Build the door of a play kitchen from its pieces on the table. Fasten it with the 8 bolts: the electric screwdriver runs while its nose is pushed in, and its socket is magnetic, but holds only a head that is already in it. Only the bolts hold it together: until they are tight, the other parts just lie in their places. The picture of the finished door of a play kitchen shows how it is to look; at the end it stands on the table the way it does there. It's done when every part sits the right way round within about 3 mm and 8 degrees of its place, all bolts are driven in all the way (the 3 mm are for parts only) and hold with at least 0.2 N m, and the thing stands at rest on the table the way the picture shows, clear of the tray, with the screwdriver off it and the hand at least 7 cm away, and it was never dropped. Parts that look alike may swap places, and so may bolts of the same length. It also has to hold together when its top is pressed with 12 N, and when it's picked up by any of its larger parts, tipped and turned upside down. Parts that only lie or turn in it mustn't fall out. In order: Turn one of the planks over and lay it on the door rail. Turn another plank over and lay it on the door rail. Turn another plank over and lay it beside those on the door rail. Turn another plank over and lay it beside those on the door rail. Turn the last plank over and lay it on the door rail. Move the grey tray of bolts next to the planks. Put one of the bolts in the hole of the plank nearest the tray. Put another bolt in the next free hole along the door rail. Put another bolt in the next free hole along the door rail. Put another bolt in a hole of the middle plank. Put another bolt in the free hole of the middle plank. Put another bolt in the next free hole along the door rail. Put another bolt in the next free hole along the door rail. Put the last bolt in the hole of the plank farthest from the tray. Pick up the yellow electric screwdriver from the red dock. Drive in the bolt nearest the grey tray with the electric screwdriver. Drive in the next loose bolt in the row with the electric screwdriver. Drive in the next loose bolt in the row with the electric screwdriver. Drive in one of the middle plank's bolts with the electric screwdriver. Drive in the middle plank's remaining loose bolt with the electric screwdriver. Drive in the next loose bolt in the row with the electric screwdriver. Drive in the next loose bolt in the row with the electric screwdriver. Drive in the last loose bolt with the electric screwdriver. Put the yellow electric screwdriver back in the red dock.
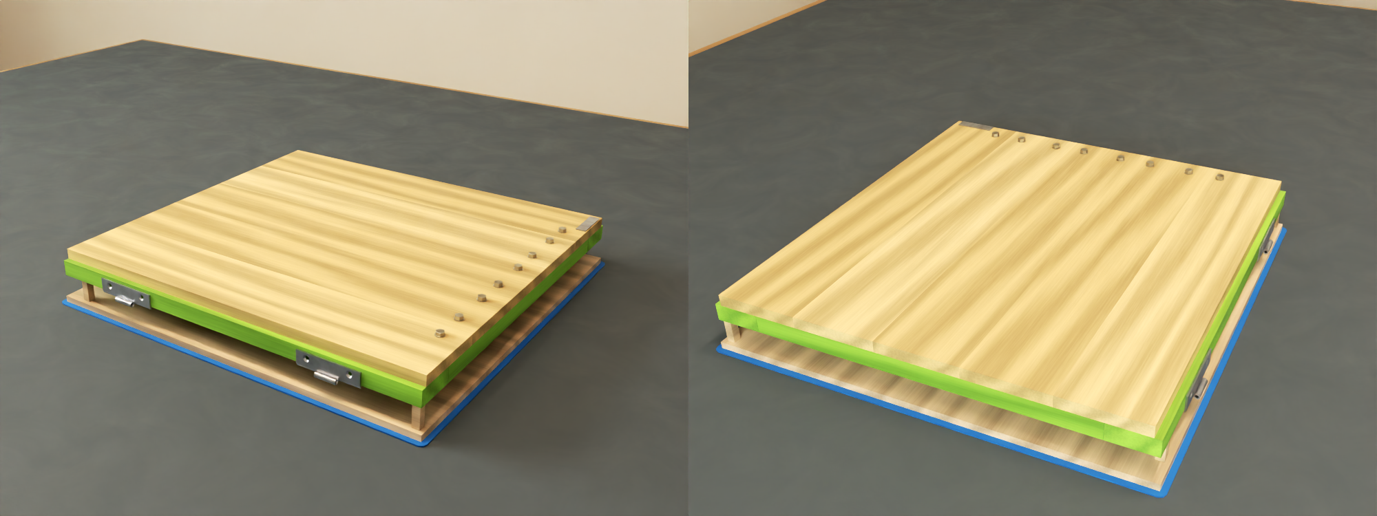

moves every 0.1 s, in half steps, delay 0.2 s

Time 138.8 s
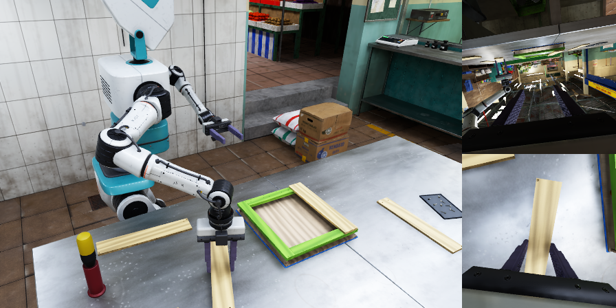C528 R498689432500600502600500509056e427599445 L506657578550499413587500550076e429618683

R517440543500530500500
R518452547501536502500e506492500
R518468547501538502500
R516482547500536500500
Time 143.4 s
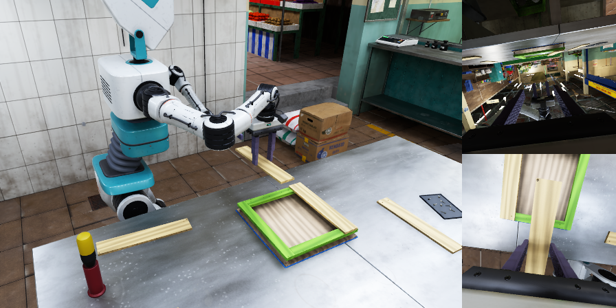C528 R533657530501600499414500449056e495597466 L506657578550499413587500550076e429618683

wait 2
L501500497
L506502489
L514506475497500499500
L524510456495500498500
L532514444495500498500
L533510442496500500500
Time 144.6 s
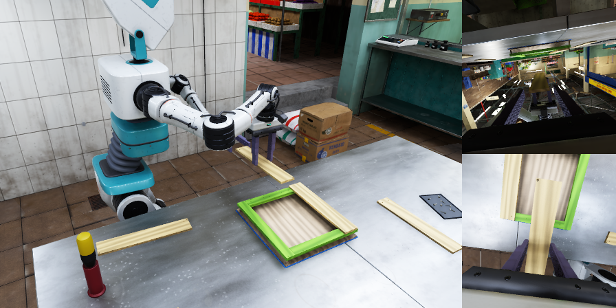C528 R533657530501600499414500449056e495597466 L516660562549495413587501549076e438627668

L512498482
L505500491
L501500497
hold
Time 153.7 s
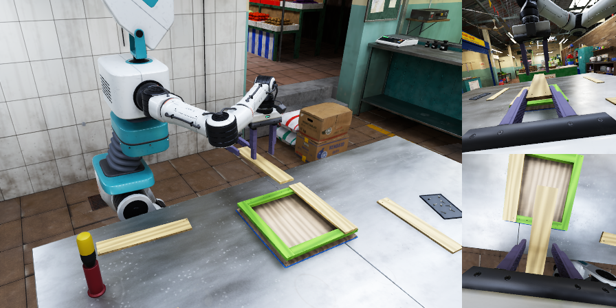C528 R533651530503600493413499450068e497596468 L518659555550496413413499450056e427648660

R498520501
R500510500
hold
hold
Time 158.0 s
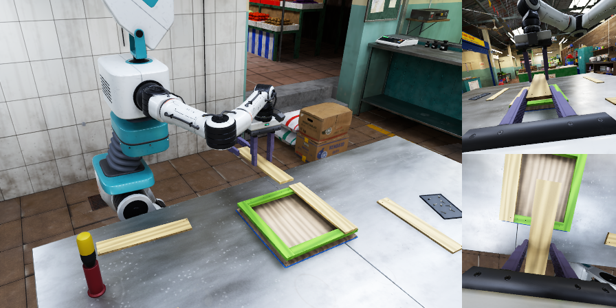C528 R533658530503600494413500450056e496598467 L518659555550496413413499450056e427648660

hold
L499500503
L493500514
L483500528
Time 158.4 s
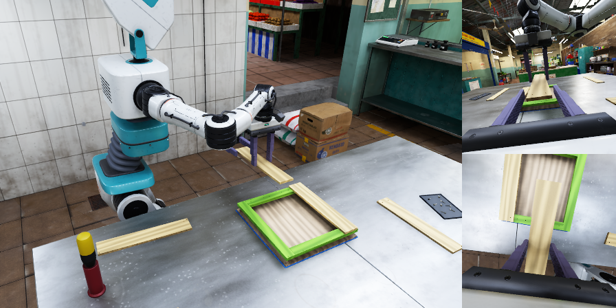C528 R533658530503600494413499450056e496598467 L518659555550496413413499450075e427648660

L472502550
L463502564
R503500497 L459504570
R510502492 L459504566
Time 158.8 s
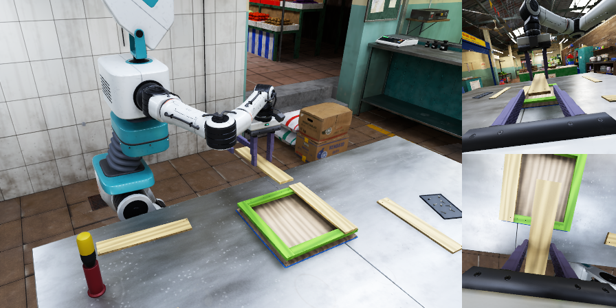C528 R533658530503600494413500450056e496598467 L514660564550496413413499450075e423648665

R523508478 L470504549
R538516466503502501500 L482502531
R551522454 L493502514
R559524447503500501500 L497500503
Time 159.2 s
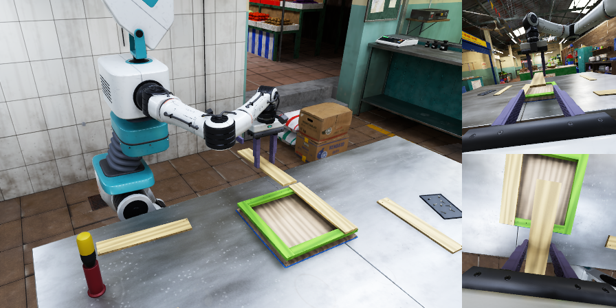C528 R538660525502600494413499450056e495598466 L506660577550496413413499450075e412647676

R562526445
R565528446502502499500
R565528446502502499500
R565526446
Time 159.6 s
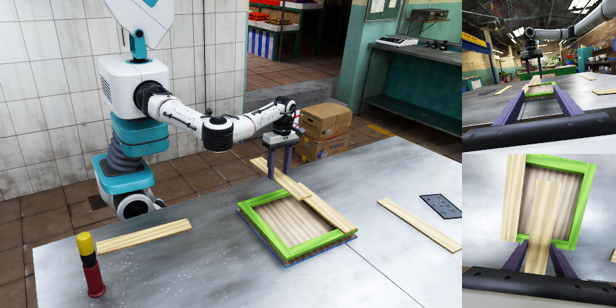C528 R551666513501600496413499451056e495599466 L505660577550496413413499450075e411647676

R565526446502500499500
R565528446502502499500
R558528451e520502522
R548530459501500497500
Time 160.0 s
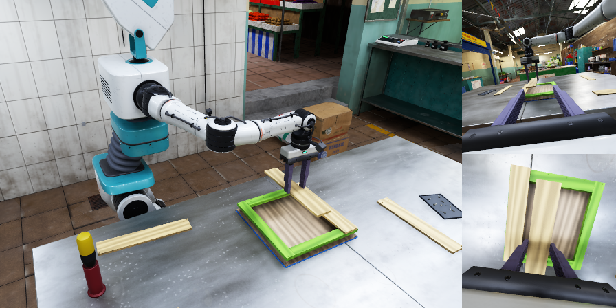C528 R565672501500600498412499452056e498601469 L505660577550496413413499450075e411647676

R531536475501500497500
R515542488
R507530497
R503518501
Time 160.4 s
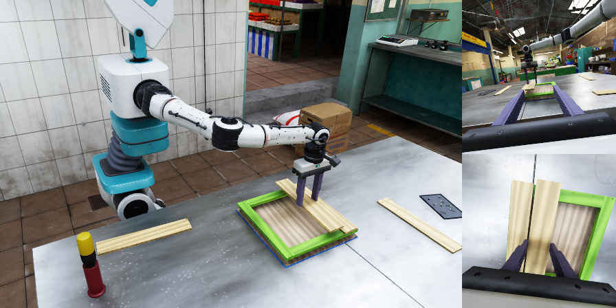C528 R572680495500600499412500452056e501603473 L505660577550496413413499450075e411646676

R500508500
hold
R498500501
hold
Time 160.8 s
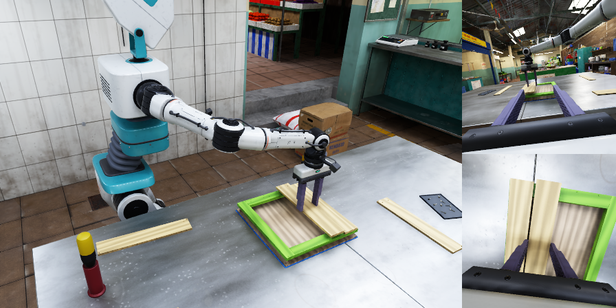C528 R573682495501600499412500452056e501603474 L505660577550496413413499450075e411646676

hold
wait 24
R503502503
R504506505497500499500
R504510505
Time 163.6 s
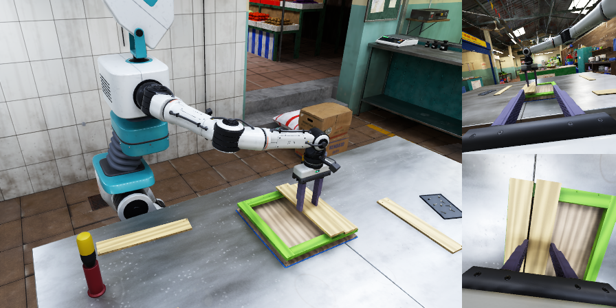C528 R573683495501600499412500452056e502604474 L505660577550496413413499450075e411646676

R501512504
R501510502
R501506502
R503502503
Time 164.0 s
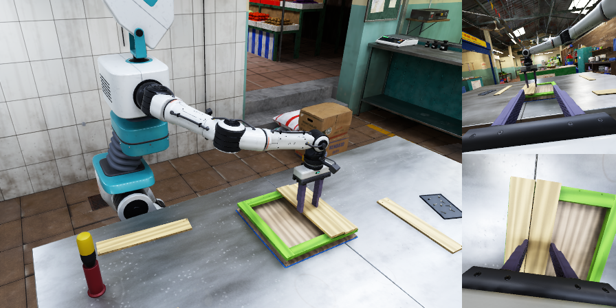C528 R573685496501600498412500452056e502604475 L505660577550496413413499450075e411646676

R505502502
hold
hold
hold
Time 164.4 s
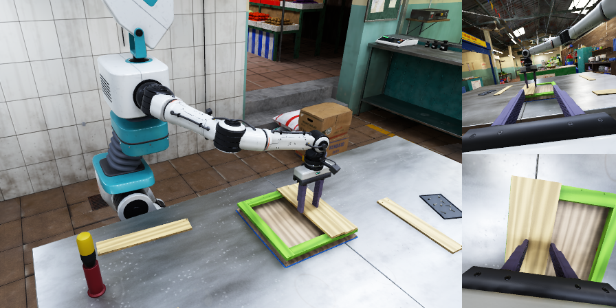C528 R574685496501600498412500452056e503605475 L505660577550496413413499450075e411646676

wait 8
R502502499500500500515
R502502499500500500509
hold
hold
hold
hold
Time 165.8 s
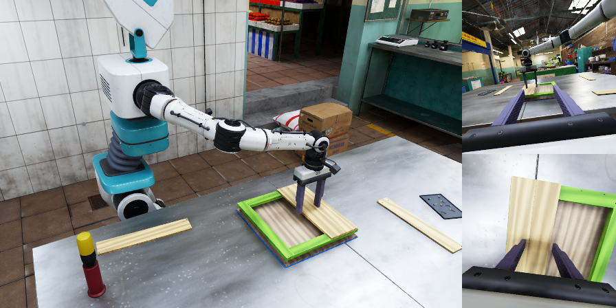C528 R574685496502600498412501452065e503605475 L505660577550496413413499450075e411646676

R498500501
R498494501
R500486500
R503474501
R501466502
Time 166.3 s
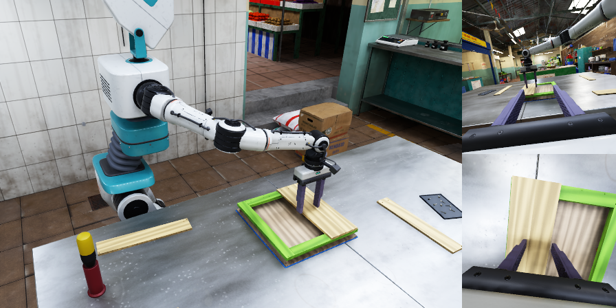C528 R574685496501600498412500452065e503605475 L505660577550496413413499450075e411646676

R500470500
R499480498
R500490500
hold
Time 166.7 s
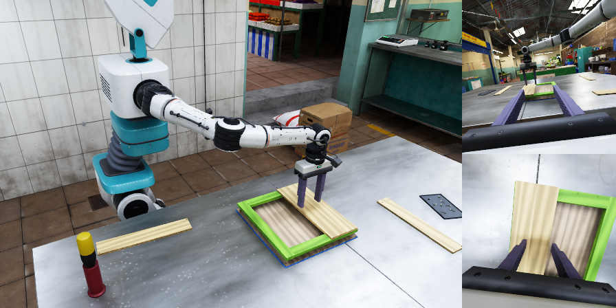C528 R574678496502600498412500452065e502603474 L505660577550496413413499450075e411646676

hold
hold
hold
hold
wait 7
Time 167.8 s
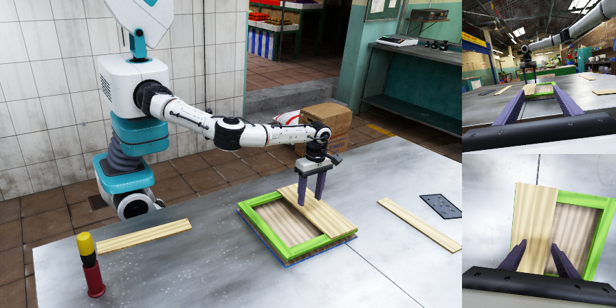C528 R574677496501600498412500452065e502603474 L505660577550496413413499450075e411646676

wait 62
B503500500
B509500500
B517500500
B525500501
R503502501 B532500501
B539500501
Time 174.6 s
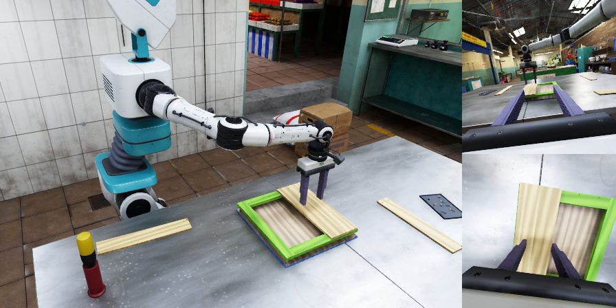C528 R577677498502600498412501452065e506603476 L508660579550496413413499450075e415646678

B545500501
B551500501
R501500502 L501500502 B556500501
B560500501
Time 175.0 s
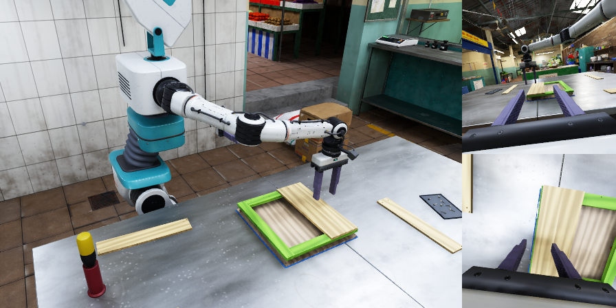C528 R594677509502600498413500452065e525603488 L525660589550496414413499450075e433646689

B563500501
B566500501
R501500502 B569500502
B571500502
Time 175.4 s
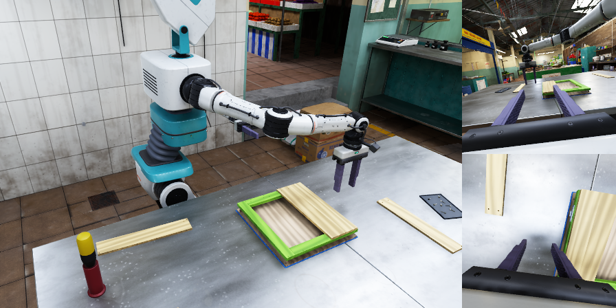C528 R615677521501600498413500451065e543603499 L545660601550496414414499450075e451646699

B571500501
B570500501
B569500502
B567500502
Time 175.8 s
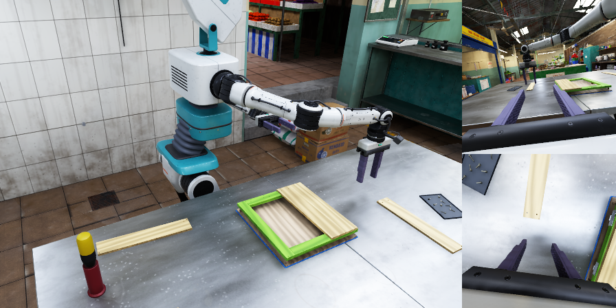C528 R645677540501600498413500451065e577603519 L575660619551496414414499449075e483646719

B564500501
B560501501
R497500499 B556501501
B552500501
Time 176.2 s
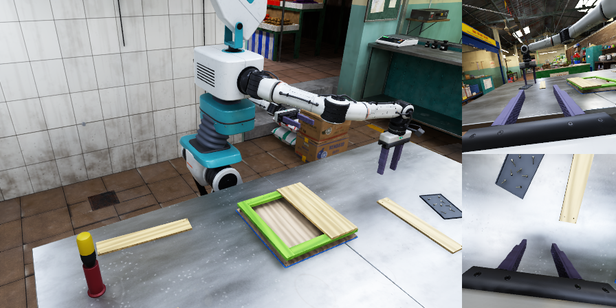C528 R671677555501600498413500450065e602603534 L600660635551496414414499449075e507646734

R499500498 B546499501
B539500501
B532500501
R498498501500500500500 B526500500
